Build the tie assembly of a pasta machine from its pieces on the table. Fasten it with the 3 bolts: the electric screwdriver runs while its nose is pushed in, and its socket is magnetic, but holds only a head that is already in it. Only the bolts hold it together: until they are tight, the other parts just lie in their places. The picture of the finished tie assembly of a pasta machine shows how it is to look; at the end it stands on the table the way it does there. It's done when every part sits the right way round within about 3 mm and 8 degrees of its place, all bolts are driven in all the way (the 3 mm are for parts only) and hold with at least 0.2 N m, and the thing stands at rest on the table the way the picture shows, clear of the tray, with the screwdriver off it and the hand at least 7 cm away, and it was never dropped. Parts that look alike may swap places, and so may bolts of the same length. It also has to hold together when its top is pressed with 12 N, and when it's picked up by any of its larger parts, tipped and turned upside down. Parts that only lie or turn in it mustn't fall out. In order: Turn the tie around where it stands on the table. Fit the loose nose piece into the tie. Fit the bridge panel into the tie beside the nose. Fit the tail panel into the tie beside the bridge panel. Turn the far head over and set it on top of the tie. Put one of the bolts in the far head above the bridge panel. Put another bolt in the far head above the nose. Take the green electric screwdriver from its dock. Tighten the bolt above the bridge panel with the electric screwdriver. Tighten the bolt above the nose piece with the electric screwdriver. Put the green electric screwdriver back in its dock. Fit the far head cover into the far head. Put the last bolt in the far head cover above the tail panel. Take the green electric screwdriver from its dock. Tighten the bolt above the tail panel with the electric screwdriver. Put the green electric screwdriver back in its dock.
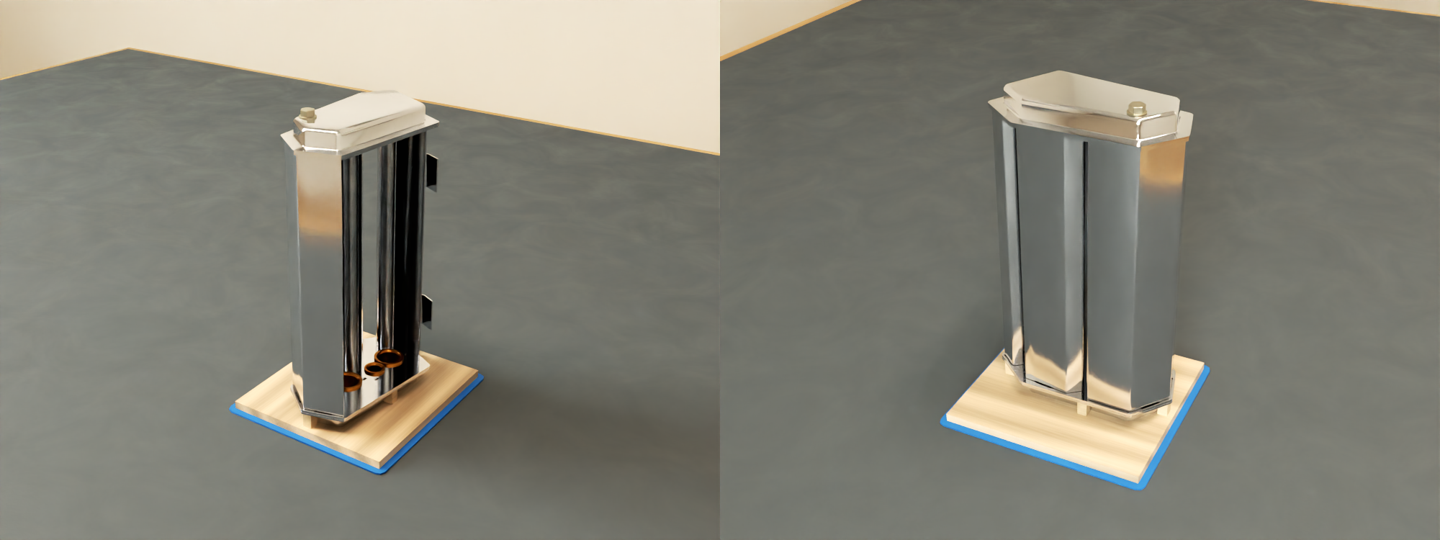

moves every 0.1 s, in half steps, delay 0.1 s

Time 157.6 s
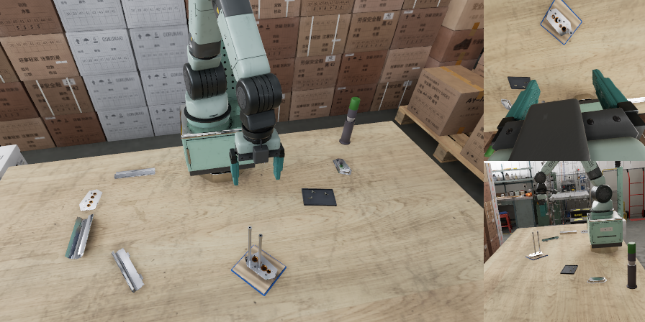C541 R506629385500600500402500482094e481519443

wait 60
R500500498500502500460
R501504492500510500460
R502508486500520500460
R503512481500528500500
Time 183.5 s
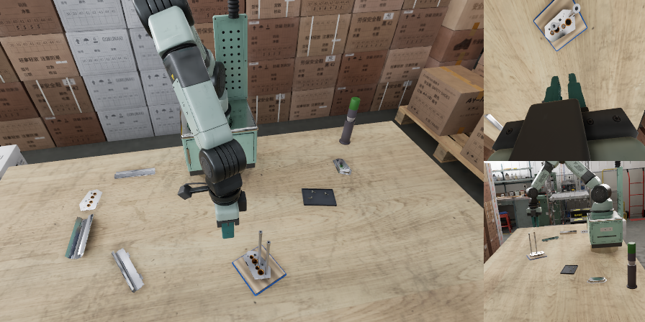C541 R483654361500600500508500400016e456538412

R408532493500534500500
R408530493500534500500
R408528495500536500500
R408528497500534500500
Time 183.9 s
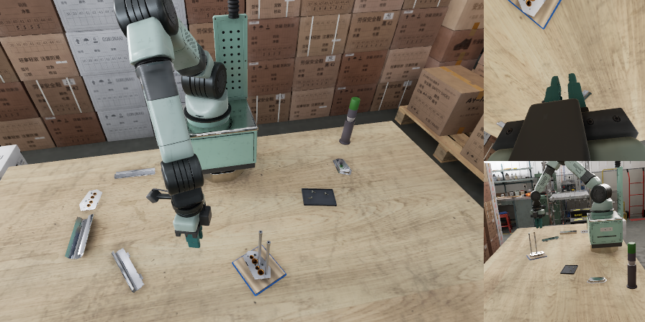C541 R465660360500600500484500401016e450540411

R404530498500534500500
R407530499500534500500
R407532501500536502500
R409532501498536502500
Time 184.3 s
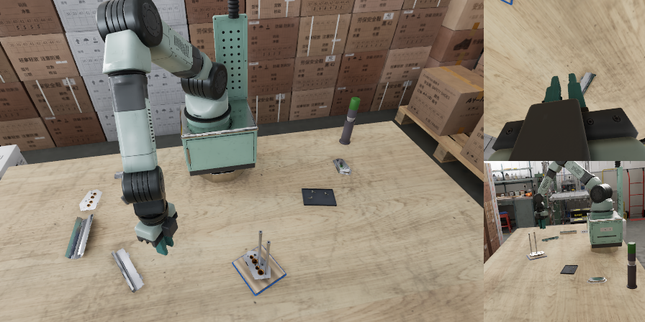C541 R445667359501600500459501409016e441544410

R411530503498534500500
R412528505500534500500
R416528506500534500500
R424526507500530500500
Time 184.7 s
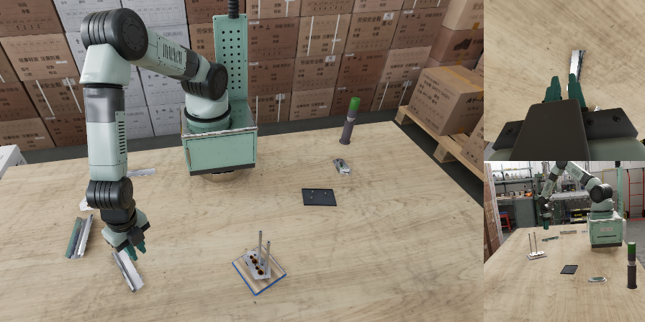C541 R423674360500600500434500425016e429552409

R440520504500522500500
R456514503500516502500
R480508501500508502500
hold
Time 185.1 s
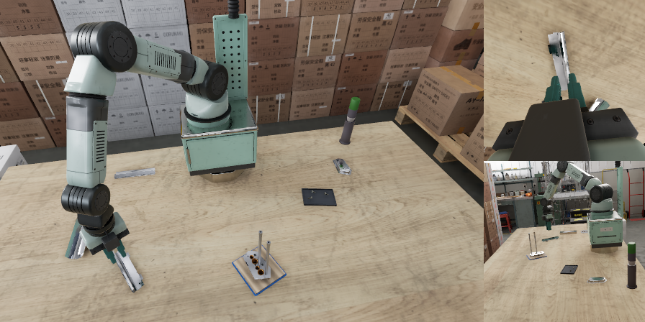C541 R411678361500600500423500436016e425555409

hold
hold
hold
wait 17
R498506500
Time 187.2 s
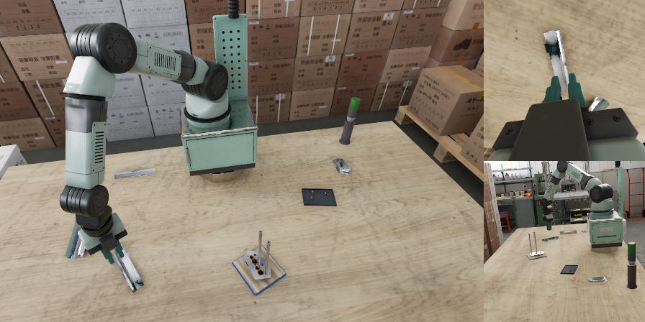C541 R411678361500600500423500436016e425555409

R498524500
R498540500500502500500
R498548500
R498548500
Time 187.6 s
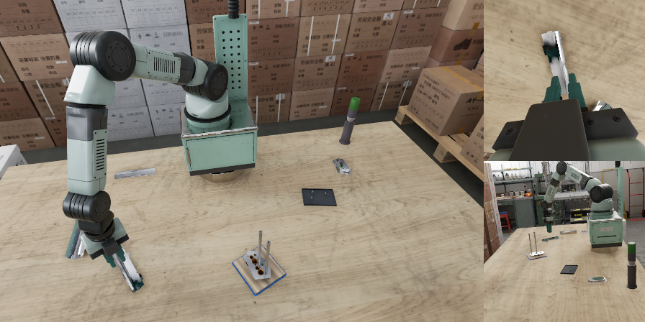C541 R411686361500600500423500437016e424561406

R498546502
R500540502
R500536498
R500528498
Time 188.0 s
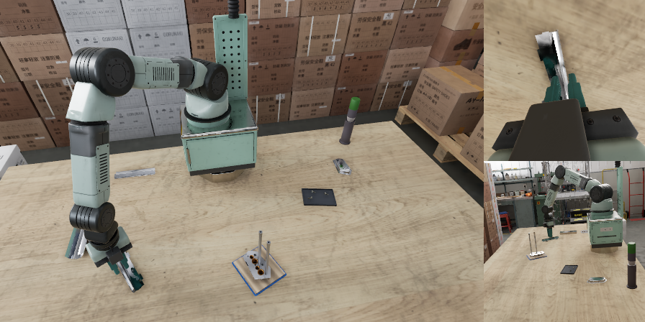C541 R410695361500600500423500437016e423567403

R500514500
hold
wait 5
R500502502
hold
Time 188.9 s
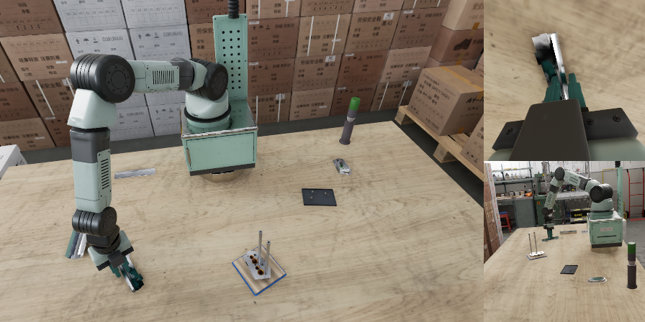C541 R410697361500600500423500437016e423569402

hold
R500502500
R500504500
hold
R500502500
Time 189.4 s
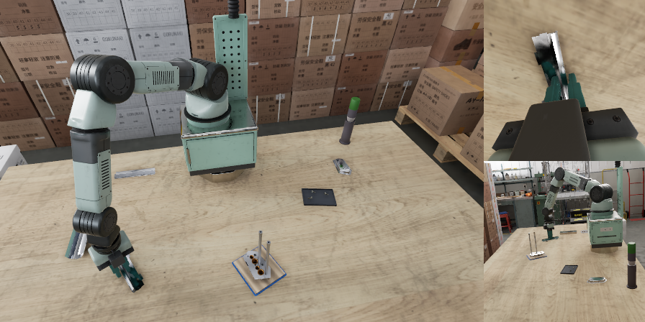C541 R410697361500600500423500437016e423569402

R500502500
R500504500
hold
R500502502
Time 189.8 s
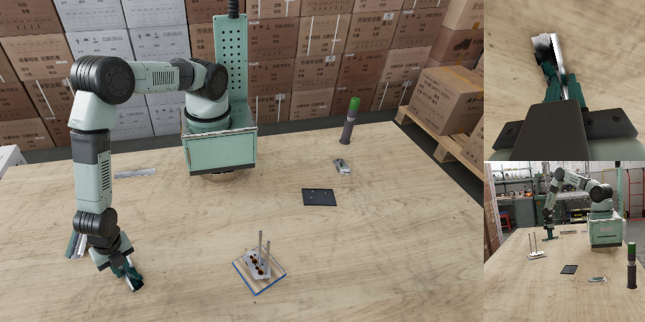C541 R410698361500600500423500437016e423570402

hold
R500502502
hold
R500500500
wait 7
R500500502
R500496502
R500496500500502500484
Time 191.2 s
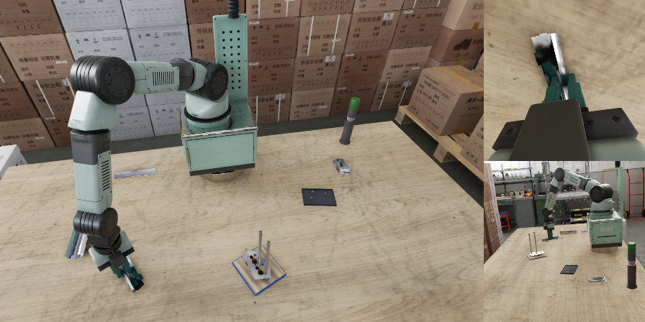C541 R411698362500600500423500437016e423569402

hold
hold
hold
hold
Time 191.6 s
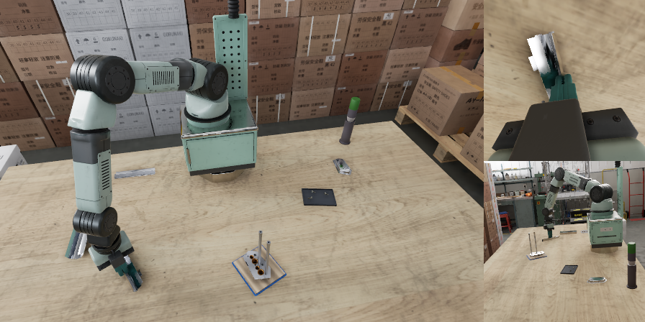C541 R411697361500600500422500437001e423569402

hold
hold
hold
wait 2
R500500500503500495500
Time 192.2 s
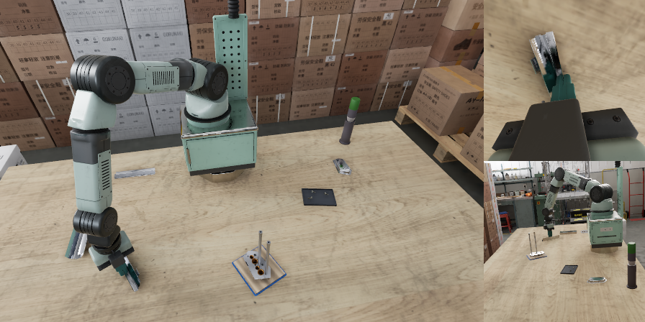C541 R411698361500600500422500437000e423569402

R500502500511500484500
R498504498520500474500
R498502498524500472500
R500500500520500474500
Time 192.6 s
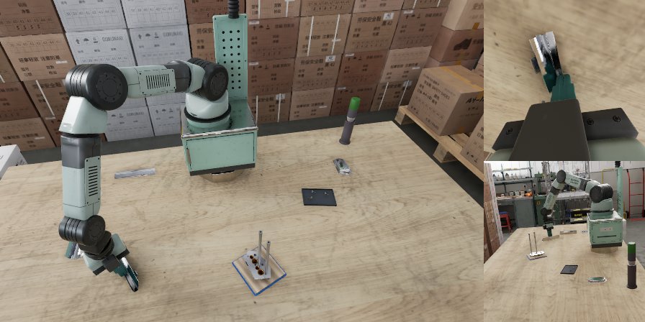C541 R410698361515598513424520439000e415578404

hold
hold
hold
R498498498500500500500
hold
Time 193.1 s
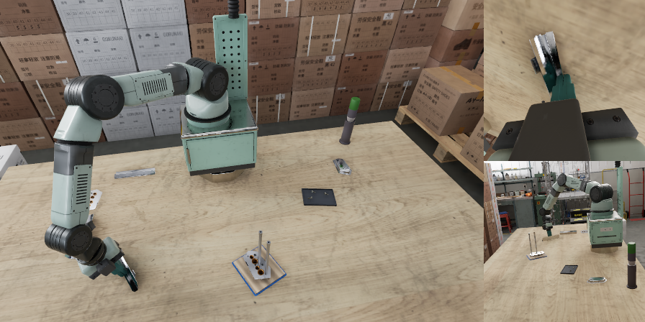C541 R410698361521596517425527440000e413581404

R500500500
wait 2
R500500500
R500502500
hold
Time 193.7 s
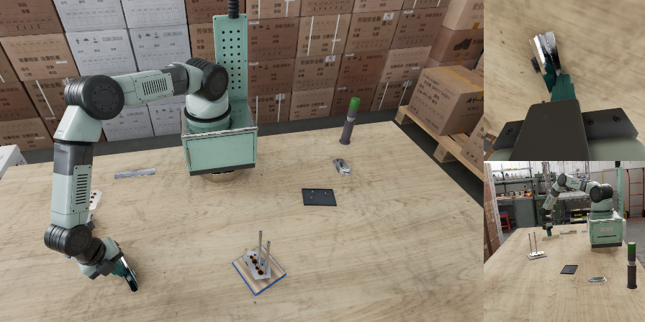C541 R410698361521596517425527440000e413581404

R500502500
R500500500
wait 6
R500500500500500500514
R500500498500500500507
hold
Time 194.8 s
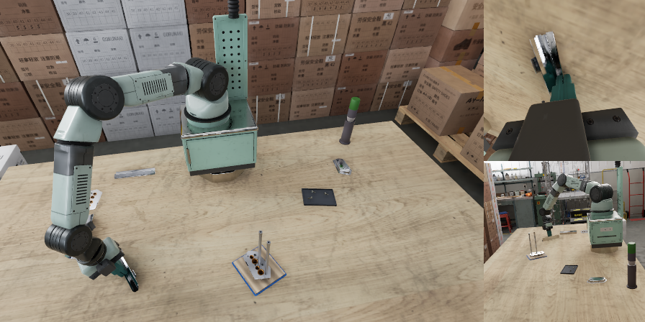C541 R411698361522596518425528440013e413581404

hold
hold
hold
R498502498
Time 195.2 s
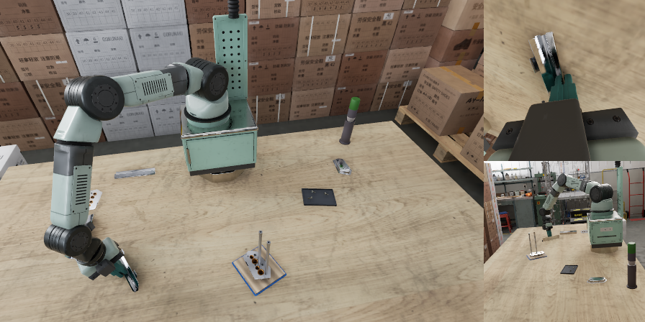C541 R410698361521596517425527440004e413582404

R498496498
R495490497
R496484499
R498480498
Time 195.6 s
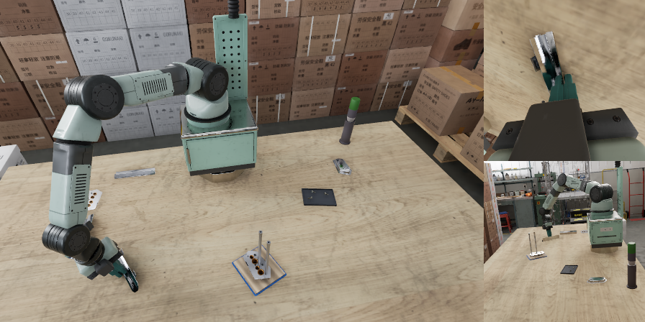C541 R410697361521596517425527440004e413581404

R498476498
R498470500500498500512
R500476502496498503500
R505486503493500507500
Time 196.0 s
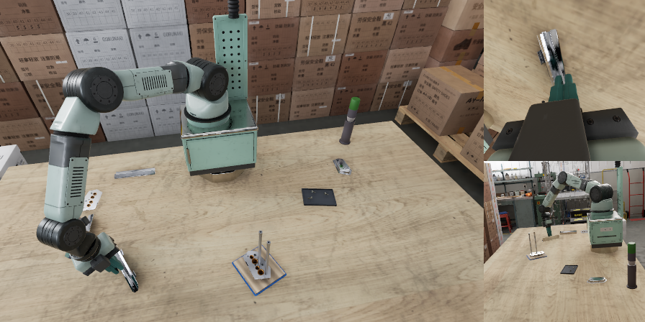C541 R409691361520597516425526439016e413576406

R507494503490500514500
R509498505485500521500
R510500509482500523500
R512498508480500526500
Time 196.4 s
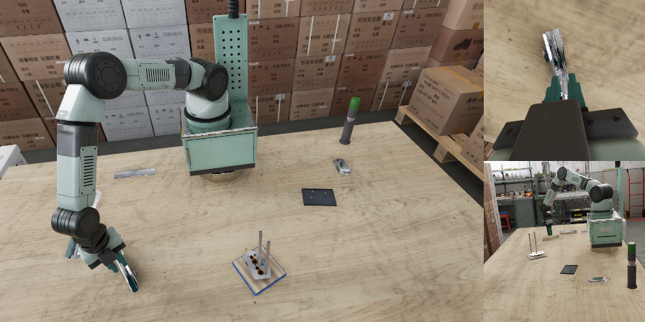C541 R411690362509599508423512437016e417569406

R512498508480500526500
R512498508482500523500
R507498507487500516500
R507498503490500512500
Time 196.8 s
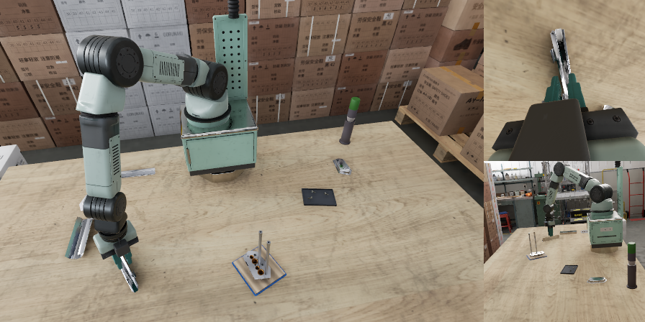C541 R413690364490599492423488437016e432559403

R502498502493500507500
hold
hold
hold
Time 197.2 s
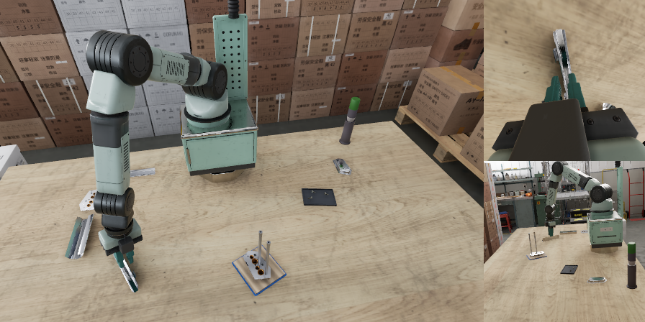C541 R414689364487599489424483438016e435558402

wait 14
R500504500
R500510500
R498512500
R498514500
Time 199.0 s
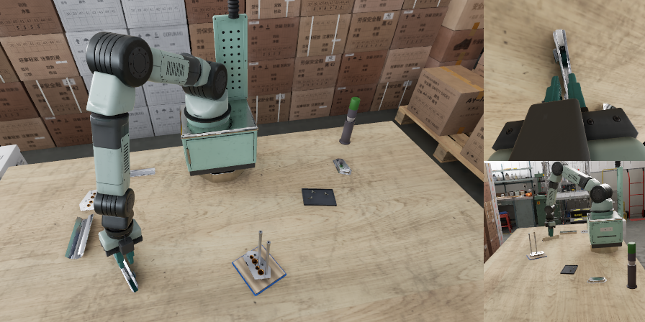C541 R414691364487599489424483438016e435559401

R498514500500500502500
R500514500
R500510500
R500506500
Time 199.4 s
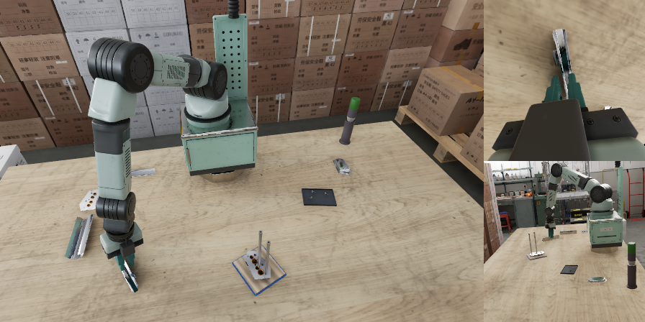C541 R413693364487599489424483438016e436561400

hold
hold
R500500500500500500484
hold
hold
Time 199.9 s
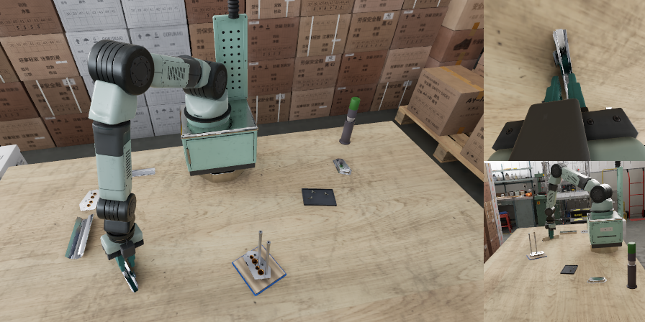C541 R413694364487599489424483438016e436562399

hold
hold
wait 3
R500498500
R500496500
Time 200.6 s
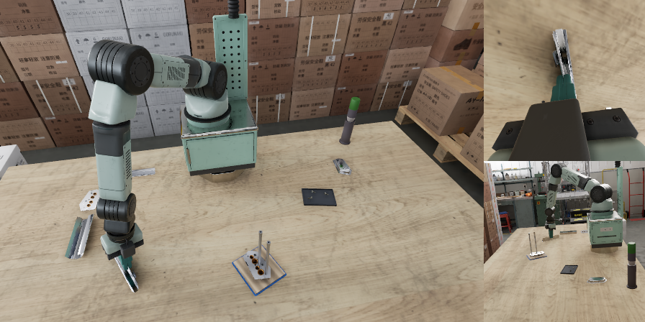C541 R413694364487599489424483438000e436562400

R500494500
hold
hold
hold
